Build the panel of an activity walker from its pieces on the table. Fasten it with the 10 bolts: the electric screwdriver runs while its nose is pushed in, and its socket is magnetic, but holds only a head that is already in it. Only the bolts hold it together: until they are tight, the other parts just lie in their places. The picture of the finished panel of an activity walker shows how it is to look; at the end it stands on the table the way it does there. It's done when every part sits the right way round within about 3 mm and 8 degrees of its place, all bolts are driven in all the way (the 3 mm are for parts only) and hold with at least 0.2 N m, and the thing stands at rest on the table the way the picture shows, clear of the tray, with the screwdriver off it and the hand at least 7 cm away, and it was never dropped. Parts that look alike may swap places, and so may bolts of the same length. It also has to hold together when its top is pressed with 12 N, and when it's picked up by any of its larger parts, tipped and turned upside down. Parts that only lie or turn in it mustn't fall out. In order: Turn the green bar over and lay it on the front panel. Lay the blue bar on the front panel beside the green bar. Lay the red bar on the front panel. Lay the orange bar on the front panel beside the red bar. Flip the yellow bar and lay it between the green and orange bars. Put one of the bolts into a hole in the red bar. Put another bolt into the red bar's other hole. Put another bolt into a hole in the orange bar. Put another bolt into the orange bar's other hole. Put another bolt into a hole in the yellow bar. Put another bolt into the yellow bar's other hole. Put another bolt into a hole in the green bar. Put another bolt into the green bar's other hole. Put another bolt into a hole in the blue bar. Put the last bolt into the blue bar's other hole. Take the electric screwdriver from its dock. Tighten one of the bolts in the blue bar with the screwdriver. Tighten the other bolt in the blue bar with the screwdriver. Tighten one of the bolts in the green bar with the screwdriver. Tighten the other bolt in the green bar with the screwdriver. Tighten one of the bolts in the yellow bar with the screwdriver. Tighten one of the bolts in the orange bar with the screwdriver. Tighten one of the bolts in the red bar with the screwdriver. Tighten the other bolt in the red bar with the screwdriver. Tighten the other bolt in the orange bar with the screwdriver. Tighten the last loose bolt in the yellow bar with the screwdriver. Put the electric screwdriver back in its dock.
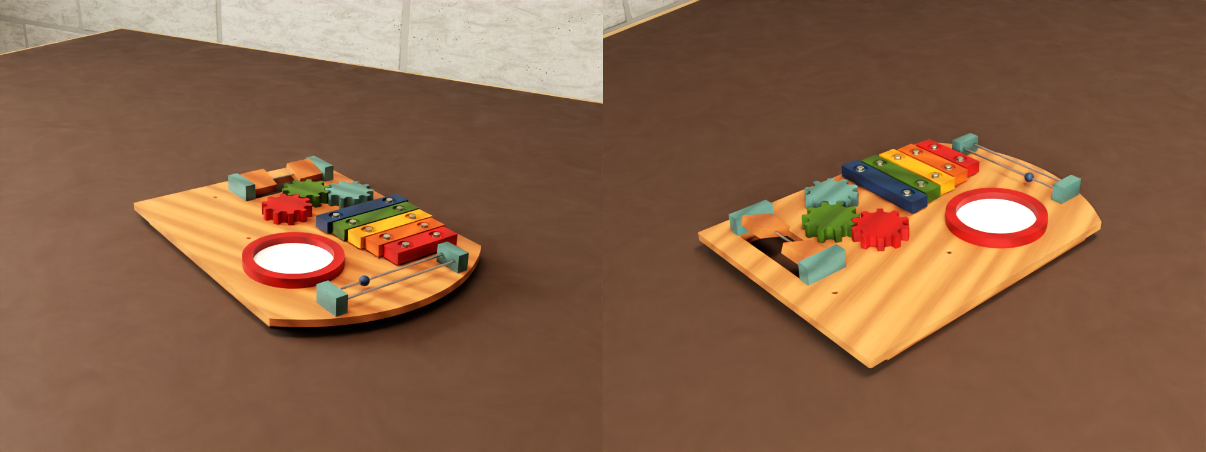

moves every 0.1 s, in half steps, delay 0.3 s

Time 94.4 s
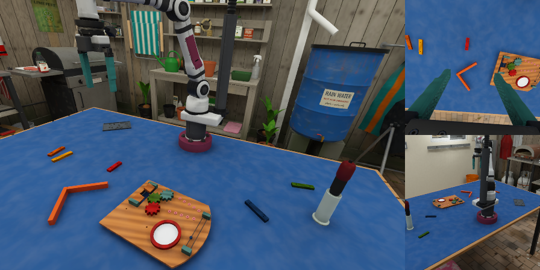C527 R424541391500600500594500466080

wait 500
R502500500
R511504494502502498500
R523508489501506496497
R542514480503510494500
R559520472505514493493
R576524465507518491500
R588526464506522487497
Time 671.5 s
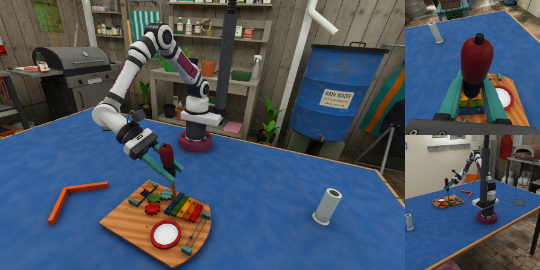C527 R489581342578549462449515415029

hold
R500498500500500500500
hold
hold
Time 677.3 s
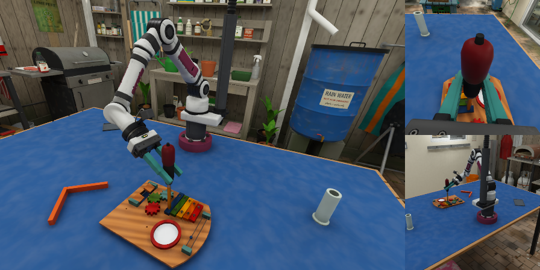C527 R488583341572550452445501417029

hold
hold
hold
R500504500
hold
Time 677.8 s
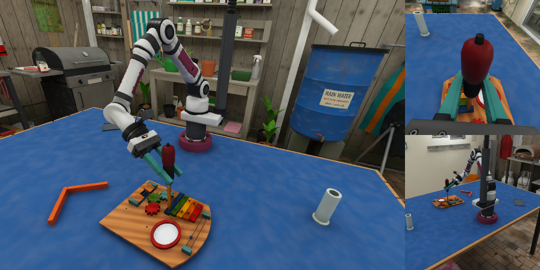C527 R488583341572550452445501417029

hold
hold
hold
hold
hold
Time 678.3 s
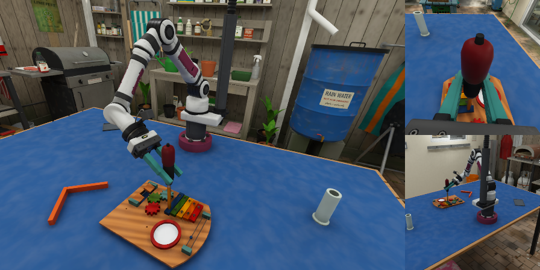C527 R488583341572550452445501417029

hold
R502504500
hold
hold
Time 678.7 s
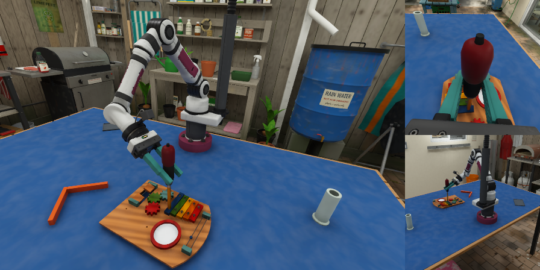C527 R488583341572550452445501417029

R500502500
hold
R500504500
hold
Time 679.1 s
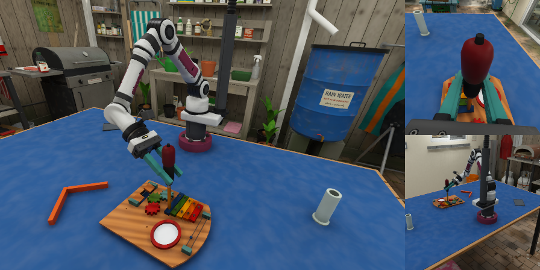C527 R488583341572550452445500417029

hold
hold
hold
hold
